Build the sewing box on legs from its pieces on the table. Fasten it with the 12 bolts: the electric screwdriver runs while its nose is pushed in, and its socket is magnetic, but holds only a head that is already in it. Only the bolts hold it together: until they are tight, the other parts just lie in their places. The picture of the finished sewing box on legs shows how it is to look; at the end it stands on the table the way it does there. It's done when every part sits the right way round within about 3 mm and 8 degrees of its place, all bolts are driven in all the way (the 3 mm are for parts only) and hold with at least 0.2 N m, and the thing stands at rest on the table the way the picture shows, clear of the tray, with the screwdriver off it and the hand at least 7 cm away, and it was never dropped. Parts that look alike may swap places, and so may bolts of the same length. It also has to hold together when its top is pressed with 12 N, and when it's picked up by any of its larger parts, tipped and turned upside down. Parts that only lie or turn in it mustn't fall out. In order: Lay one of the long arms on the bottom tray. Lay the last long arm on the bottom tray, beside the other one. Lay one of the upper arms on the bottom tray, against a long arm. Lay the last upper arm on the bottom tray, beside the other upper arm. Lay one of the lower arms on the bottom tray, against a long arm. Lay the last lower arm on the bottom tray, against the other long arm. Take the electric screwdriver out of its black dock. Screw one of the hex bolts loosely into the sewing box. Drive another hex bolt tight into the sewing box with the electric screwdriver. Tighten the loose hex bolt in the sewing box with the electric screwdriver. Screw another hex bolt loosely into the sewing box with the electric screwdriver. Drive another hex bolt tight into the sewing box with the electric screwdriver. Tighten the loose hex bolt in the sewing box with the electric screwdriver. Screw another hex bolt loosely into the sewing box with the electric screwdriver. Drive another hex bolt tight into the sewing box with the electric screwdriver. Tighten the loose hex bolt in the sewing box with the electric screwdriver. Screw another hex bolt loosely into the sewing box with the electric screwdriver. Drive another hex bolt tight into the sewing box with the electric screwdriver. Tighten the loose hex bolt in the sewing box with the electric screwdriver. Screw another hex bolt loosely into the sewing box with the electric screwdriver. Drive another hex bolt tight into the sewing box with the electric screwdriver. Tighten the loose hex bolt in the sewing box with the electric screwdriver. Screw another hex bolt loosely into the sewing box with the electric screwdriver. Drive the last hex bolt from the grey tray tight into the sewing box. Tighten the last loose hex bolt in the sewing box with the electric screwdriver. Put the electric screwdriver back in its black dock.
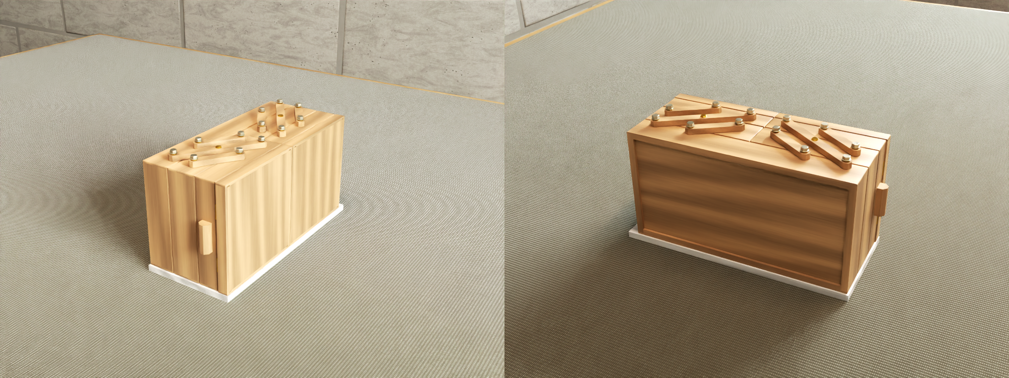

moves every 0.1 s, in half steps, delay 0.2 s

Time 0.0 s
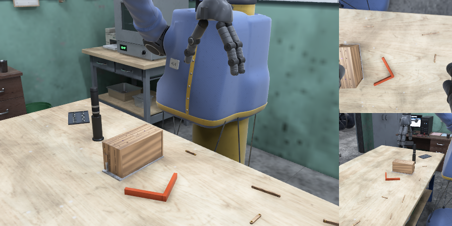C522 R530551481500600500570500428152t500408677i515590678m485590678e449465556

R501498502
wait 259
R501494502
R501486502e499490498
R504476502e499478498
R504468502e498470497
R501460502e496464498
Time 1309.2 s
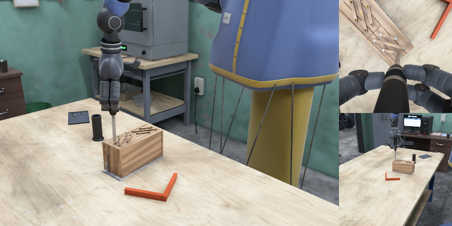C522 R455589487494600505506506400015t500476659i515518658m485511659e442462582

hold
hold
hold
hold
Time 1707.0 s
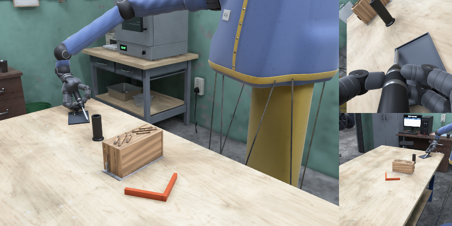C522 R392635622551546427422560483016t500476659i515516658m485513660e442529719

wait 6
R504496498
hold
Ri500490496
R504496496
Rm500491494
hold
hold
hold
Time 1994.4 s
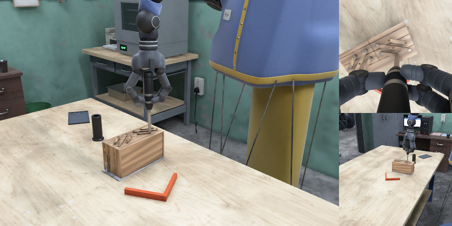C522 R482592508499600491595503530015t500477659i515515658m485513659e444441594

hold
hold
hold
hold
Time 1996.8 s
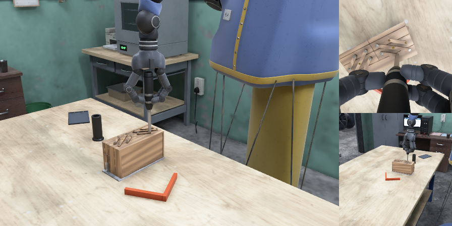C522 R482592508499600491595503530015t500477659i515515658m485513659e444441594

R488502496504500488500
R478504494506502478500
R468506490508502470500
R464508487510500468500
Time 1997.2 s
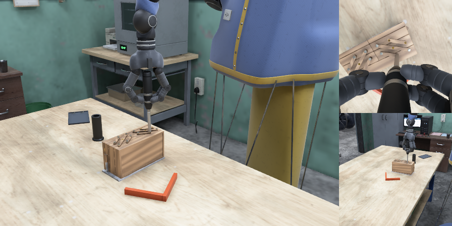C522 R480591507506600494595496530015t500477659i515515658m485514659e441444598

R466510489510500468500
R474510490508500474500e482542502
R482506494506500482500
R492496494504500490500
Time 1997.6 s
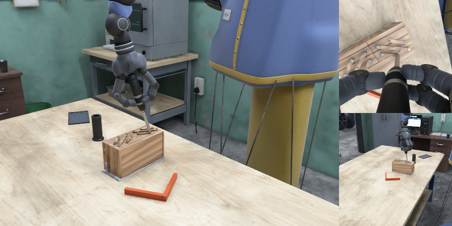C522 R474592505529596501592472528015t500477659i515516658m485514659e436454600

R502488494
R508478492498500502500i500491496
R514468492496500508500
R512468492498502510500
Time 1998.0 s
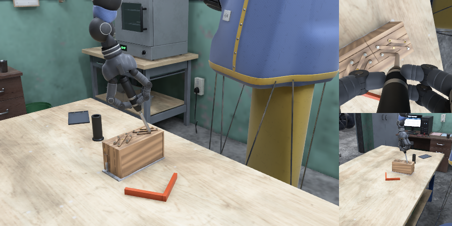C522 R472592504536593503589465528015t500477659i515516658m485513659e436454600

R508482494
R504494498500500502500
hold
hold
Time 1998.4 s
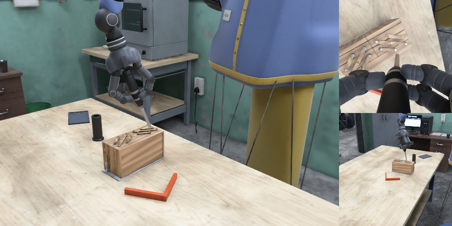C522 R474587503531595502591470527015t500477659i515515658m485513659e437451600

hold
hold
hold
hold
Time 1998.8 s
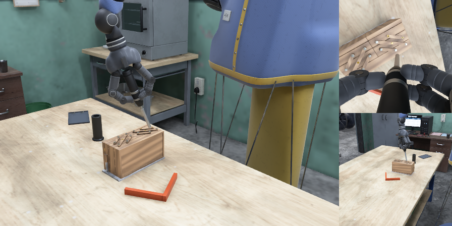C522 R474587503531595501591470528015t500477659i515515658m485513659e437451600

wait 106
R502488500502504502500
R504470502504512502500e506484504
R498462512506522504500
R484466530508530506500
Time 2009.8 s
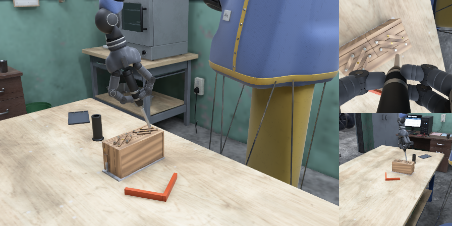C522 R473586503531595502592470525015t500477659i515515658m485513659e438449601

R471478548510534508500
R465486556512534508500
R463490557512534506500e491492548
R463492557510534506500
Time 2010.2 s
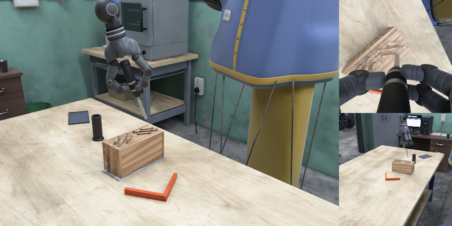C522 R469580511526596501596474502015t500477659i515515658m485513659e436446611

R461492559510534508500
R461494561510534508500e493498552
R461494561510534506500m500492496
R463496561510536506500
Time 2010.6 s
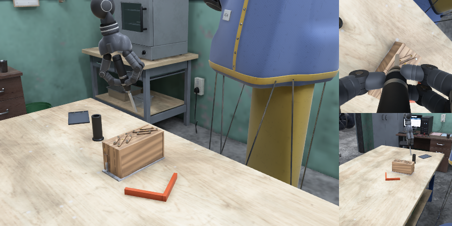C522 R460579524522598501594479475015t500477659i515516658m485513659e434445624

R463496559510536508500e495498550
R463496559510534508500
R463494559508534506500
R461496561508534506500e497500552
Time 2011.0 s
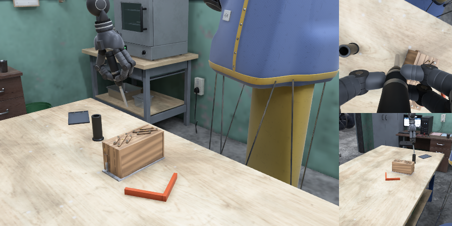C522 R450579538518598503585486449015t500477659i515516658m485514659e433445636

R459496561510534506500
R461494559508536508500
R461496559508536508500e501504552
R459494559508536506500
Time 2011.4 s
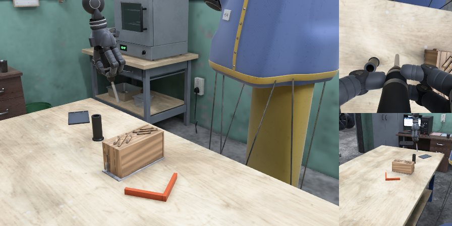C522 R441579552515599504569493428015t500477659i515516658m485514659e433445649

R461494559508534506500
R463494559508534506500e503504548
R463496559506536506500
R463496559506536508500
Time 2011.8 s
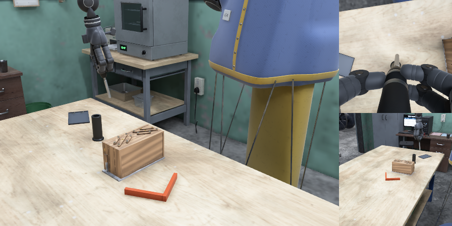C522 R432579565511599505547499412015t500477659i515516658m485514660e434445660

R463496559506536508500e505506544
R461494559506536506500
R461492559506536506500
R461494559506534506500e507510544
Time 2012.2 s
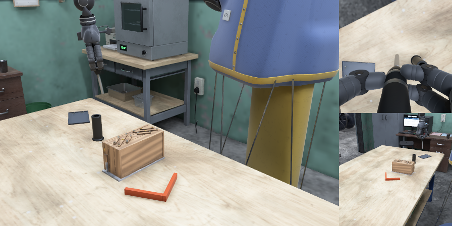C522 R423579578508599506521505402015t500477659i515516658m485514660e435447672

R459494561506534506500
R459496559506536506500
R461496559504536506500i500490495e507512542
R461494559504536506500
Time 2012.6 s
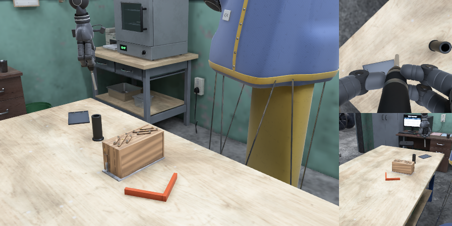C522 R413578592507599508494508401015t500477659i515516658m485514660e437449682

R461492561504536506500
R461496561504536506500e509514538
R461498557504536506500m500491496
R465502551504536506500
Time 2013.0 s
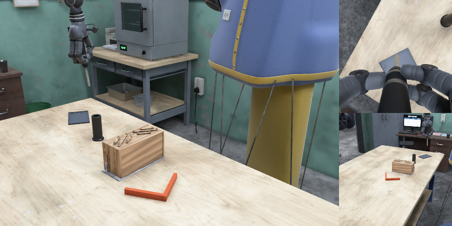C522 R403578607505599509463510408015t500477659i515516658m485514660e439451692

R471510548504536506500
R473518546504536506500e502524524
R477524538502536506500
R482530532502536506500
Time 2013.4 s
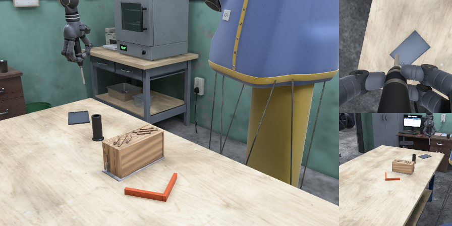C522 R396581617504599509442510419015t500477659i515516658m485513660e441456699

R486538526502536506500
R492548518500536506500e490534510
R500558510500536506500
R504566504500536506500
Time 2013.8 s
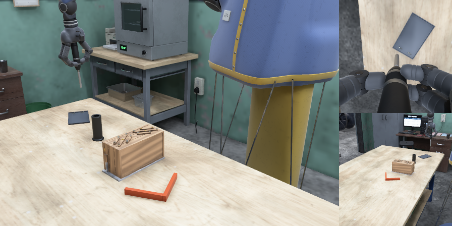C522 R391591624503600509419508442015t500477659i515516658m485513660e440462703

R506568502500534504500e484572512
R506566500500534504500
R506556502500530504500
R504540500498522504500
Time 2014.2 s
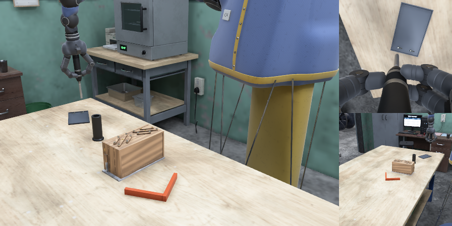C522 R392604625503600509408506462015t500477659i515516658m485513660e436474704

R504522498498512504500
R504506498
hold
R502494498500500500500
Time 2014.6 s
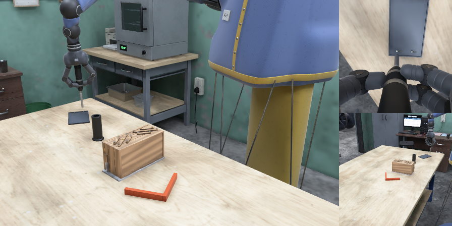C522 R392613625502600508403504476015t500477659i515516658m485513660e435479705

hold
hold
R504496500
hold
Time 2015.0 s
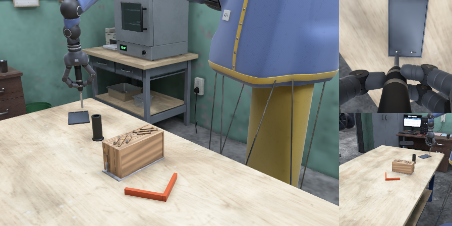C522 R392613625502600508403504476015t500477659i515516658m485513660e435479704

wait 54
Ri500490494
hold
hold
hold
hold
hold
hold
hold
hold
hold
hold
hold
hold
hold
hold
hold
hold
hold
hold
hold
hold
hold
hold
hold
hold
hold
hold
hold
hold
hold
hold
hold
hold
hold
hold
hold
hold
hold
hold
hold
R502496498
R506506494
R508516490e492526496
R506518490e492536500
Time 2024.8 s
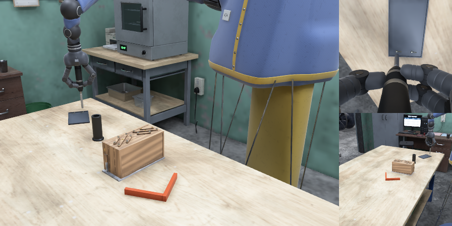C522 R392614625502600508403504476015t500477659i515516658m485513660e435479704

R504512496
R504506498
R504502498
R504500496500494500500
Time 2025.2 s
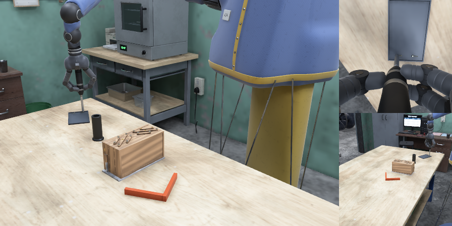C522 R393618624502600508403504476015t500477659i515516658m485513660e434484704

R506498494500488500500
R506498492500478500500t500511495
R508498488498468500500
R508498486498464500500
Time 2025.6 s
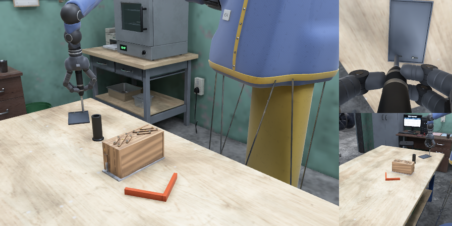C522 R393618623502600508405504469015t500477659i515516658m485513659e434484703

R510498486500464500500
R510498484500464500500
R508498484500464500500
R508498484500462500500
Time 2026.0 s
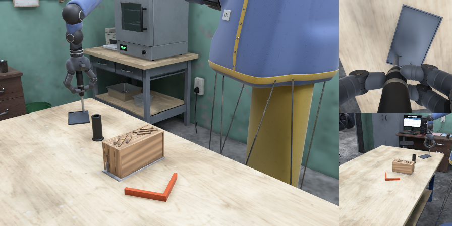C522 R395618620499600508417504445015t500477659i515515658m485513659e433483702

R508498484498462500500e496496492
R508498484498464498500
R510498484498464498500e498526506
R510498486500464500500i500489494
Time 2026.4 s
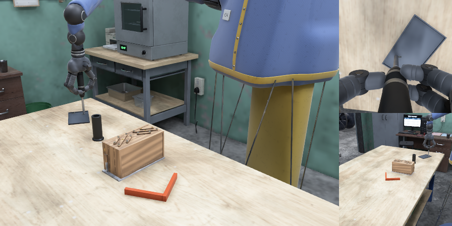C522 R396618617497600508435504424015t500477659i515516658m485513659e432481699

R508498488500464500500
R508498486498462500500
R510498484498462500500
R510498484500464500500
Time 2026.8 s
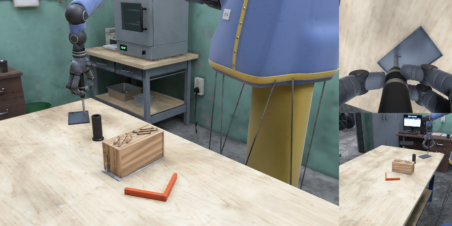C522 R397618614496600506463504407015t500477658i515515658m485513659e432484700

R508498484500464500500
R508498486498464500500e500520506
R508498486498464498500e502528510
R508498486498464498500
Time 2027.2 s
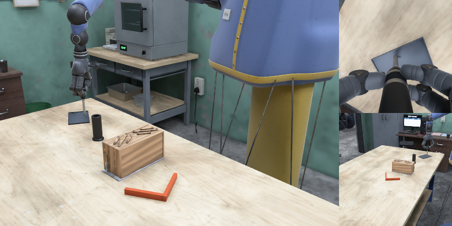C522 R399618611494600505486504401015t500477659i515515658m485513659e431485699

R508498486500464500500
R508496484500462500500
R510498484498462500500
R508498484498464500500
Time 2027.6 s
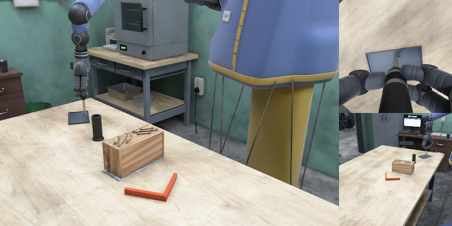C522 R400618608494600503514504401015t500477659i515515658m485513659e431486699

R508498486500464500500m500492497e498496494
R508498486500464500500
R508498486498464500500
R508498486498464498500e498514504
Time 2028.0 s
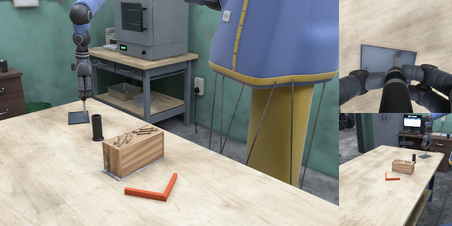C522 R401618605493600502541504409015t500477658i515515658m485513659e431485697

R508498486500464498500e498528506
R508498486500468500500
R508498488498474500500
R510496486498482500500
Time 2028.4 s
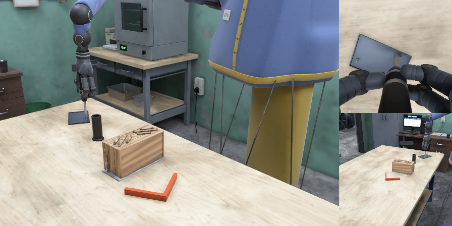C522 R402619602494600500564504423015t500477659i515515658m485513659e431488698

R516498486500490500500
R512498488500496500500
hold
hold
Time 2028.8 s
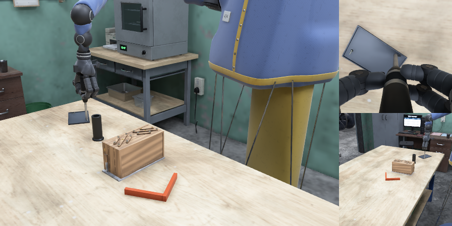C522 R404618600494600499573504432015t500477659i515515658m485513660e430488696

hold
hold
hold
hold
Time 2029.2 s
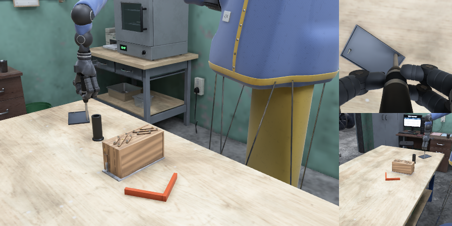C522 R404618600494600499573503432015t500477659i515515658m485513660e430488696

hold
hold
hold
hold
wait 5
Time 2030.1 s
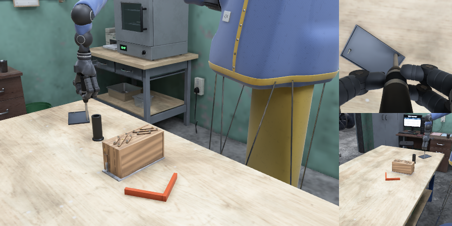C522 R404618600494600499573503432015t500477659i515515658m485513660e430488696

hold
Ri500489493
hold
hold
hold
hold
hold
hold
hold
hold
hold
hold
hold
Rm500492496
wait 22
Rt500511496
hold
hold
hold
hold
hold
hold
hold
hold
hold
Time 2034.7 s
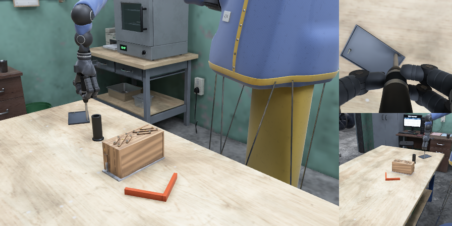C522 R404618600494600498573503432015t500477659i515515658m485513659e430488697

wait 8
R504498498
R506498496
R508498494
R506494494
R506490496
R504486498498502500500
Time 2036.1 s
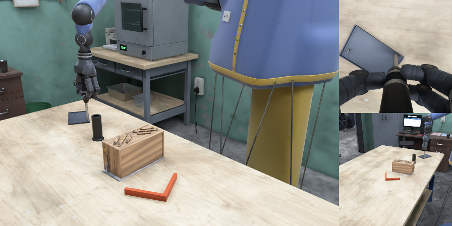C522 R405618599494600499573503432015t500477659i515515658m485513659e430488696

R502484500498506498500
R500488504496512496500
R498492506492520496500
R496496510490526494500
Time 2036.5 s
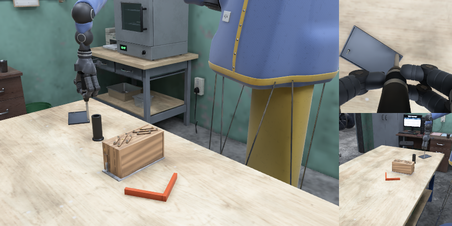C522 R405616599495600497570501428015t500476659i515515658m485513660e431488698

R496496514490530492500
R496496514490532490500
R496496514490534490500e517516538
R496498514490534490500
